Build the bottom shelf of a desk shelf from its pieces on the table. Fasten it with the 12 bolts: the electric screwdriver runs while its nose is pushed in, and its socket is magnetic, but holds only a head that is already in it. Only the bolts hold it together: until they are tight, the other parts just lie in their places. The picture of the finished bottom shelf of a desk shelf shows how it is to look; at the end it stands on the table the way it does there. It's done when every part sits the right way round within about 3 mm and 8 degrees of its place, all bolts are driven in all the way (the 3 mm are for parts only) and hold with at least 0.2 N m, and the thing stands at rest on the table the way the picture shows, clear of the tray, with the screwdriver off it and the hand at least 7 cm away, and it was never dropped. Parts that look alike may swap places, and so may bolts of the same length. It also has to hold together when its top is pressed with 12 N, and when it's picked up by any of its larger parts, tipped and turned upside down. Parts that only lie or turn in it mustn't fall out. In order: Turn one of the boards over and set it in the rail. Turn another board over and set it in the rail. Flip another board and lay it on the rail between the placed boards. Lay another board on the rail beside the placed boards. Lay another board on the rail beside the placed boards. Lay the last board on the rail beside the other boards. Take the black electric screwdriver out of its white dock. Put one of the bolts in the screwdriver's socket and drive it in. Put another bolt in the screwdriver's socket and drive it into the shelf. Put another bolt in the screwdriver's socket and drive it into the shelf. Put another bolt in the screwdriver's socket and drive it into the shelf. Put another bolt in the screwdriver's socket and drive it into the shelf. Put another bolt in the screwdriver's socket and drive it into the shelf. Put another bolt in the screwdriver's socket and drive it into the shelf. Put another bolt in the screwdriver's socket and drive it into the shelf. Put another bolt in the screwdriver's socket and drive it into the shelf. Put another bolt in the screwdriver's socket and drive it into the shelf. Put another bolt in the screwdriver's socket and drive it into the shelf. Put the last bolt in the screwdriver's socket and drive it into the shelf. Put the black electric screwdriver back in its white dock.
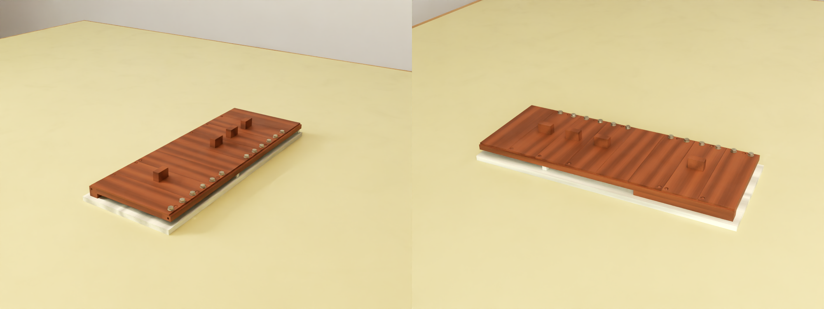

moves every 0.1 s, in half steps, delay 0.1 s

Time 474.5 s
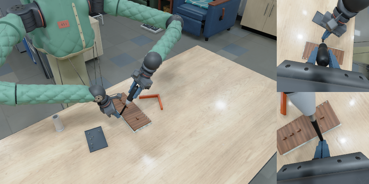C541 R470721450541590514531500405001e332630409 L489688457450585484444483581032e555644587

hold
hold
hold
hold
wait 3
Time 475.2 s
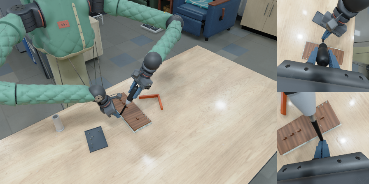C541 R470721450541590514532500405001e332630409 L489688457450585484444483581032e555644587

hold
hold
hold
hold
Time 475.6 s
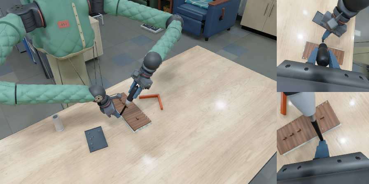C541 R470721450541590514532501405000e332630409 L489688457451585484443483581032e555644587

hold
hold
hold
hold
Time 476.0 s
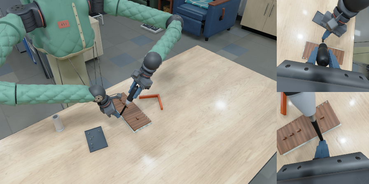C541 R470721450541590514532501405000e332630409 L489688457451586484444482581032e555644587

hold
hold
hold
hold
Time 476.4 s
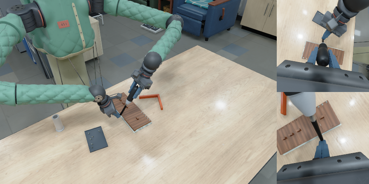C541 R470721450541590514532501405000e332630409 L489688457451586484443483581032e555644587

hold
hold
hold
hold
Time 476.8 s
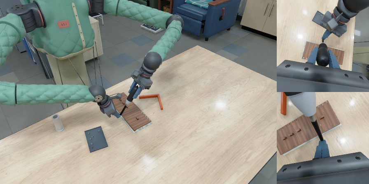C541 R470721450541590514532501405000e332630409 L489688457451586484444483581032e555644587

hold
R500498502500500500514
R500498502500500500509
L498496502500500502500
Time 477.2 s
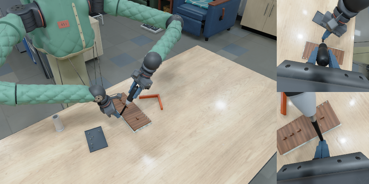C541 R470721450541590514532501405000e332630409 L489688457451586484443483581032e555644587

hold
hold
hold
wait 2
R492502499498498500500 L505490505
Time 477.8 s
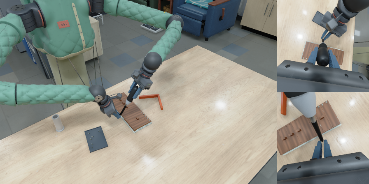C541 R470721450541590514532501405008e332630409 L489688457450585484444482581032e555644587

R479512495496492501505 L515480510502498500500
R469516491493480505500 L522472517509488497500
R469510489488462510500 L521474523518472489500
R473502490484448512497 L518482527527460484500
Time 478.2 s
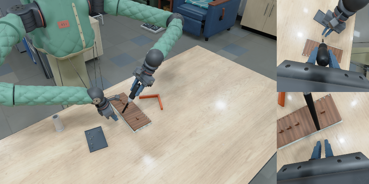C541 R465724448537592515542498409013e330630409 L492685459453587485438480576032e556642588

R475500492484440514500e533478499 L514486526529454482500
R475502492486438514500 L510490526527450482500
R475500490490440513500 L506494525525448480500
R475502492492440513500 L506500527523448479500
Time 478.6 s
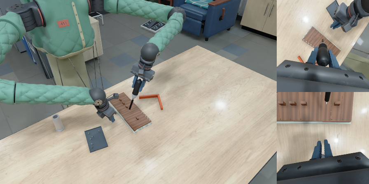C541 R460725446521596517577495436010e334625409 L496683464470595490413478545032e557632588

R475498490494438513500 L506500525520448477500
R475498492498436512500e536492502 L506506525518448476500
R475498492500438512500 L504510525516446476500
R477498492502440510500 L505516521511454481500
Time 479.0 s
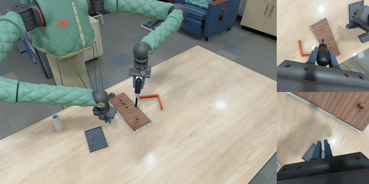C541 R455725444503598520597501478010e338622409 L497685469490599497401490505032e557626586

R477498492506438511500 L505526519506472487500
R475498490508438511500 L506528513503486492500
R475500492511438510500 L503526507
R475502492513440510500 L499516504
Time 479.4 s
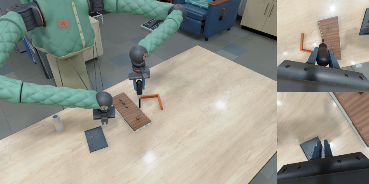C541 R451725443488597523598508518010e343622409 L499690472499600500401499486032e557626585

R477500492515440508500e536508503
R477500490519440509500 L500496502e499504492
R477502490521442509500
R475506490523444510500
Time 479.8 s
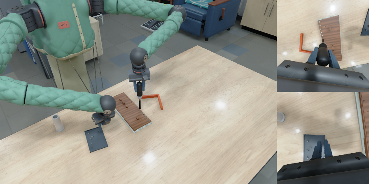C541 R446726440471593524580509560010e347623409 L499693473499600500401499485032e557628585

R473516490521452507500
R475520492517464505500
R484522496e521520505 L498496502
R494518499
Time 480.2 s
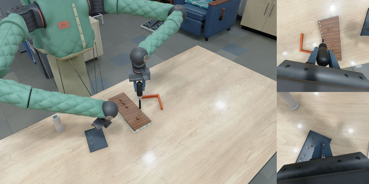C541 R440730438457586526552500585010e350626410 L499693472499600500401499485032e557627585

L498496502
R500502502
hold
hold
hold
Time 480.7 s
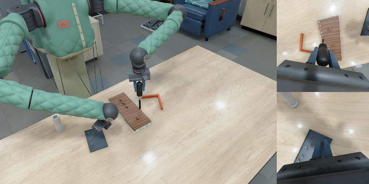C541 R440732438457586526552500585010e351627410 L499693472499600500401499485032e557627585

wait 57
R498498502
R498500502500498500500
R500504502
R500504502
R500504502
R500502502
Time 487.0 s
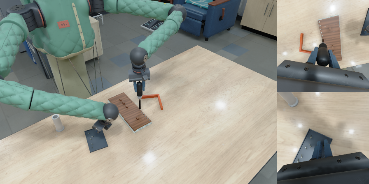C541 R440733438457586526552500586010e351628410 L499693472499600500401499485032e557627585

R498502502
R498502502
R498504502
R500504502
